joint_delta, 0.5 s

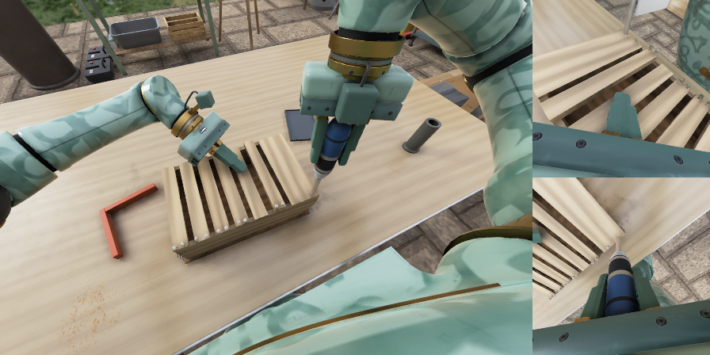R joints 100 53 -57 135 -110 136 68, 333 -195 221, -18 10 -98, -50 -87 0, 32. L joints 95 9 -92 68 -70 93 -118, 460 -79 96, -63 -53 -57, -64 77 0, 0. Torso joints 193. Base. Head -24 57. Camera 197 -28 451, 50 -22 -84, -41 -91 0

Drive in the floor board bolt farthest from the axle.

R493503499503497494501490 L499498496498496497501501 B500500500 E500500
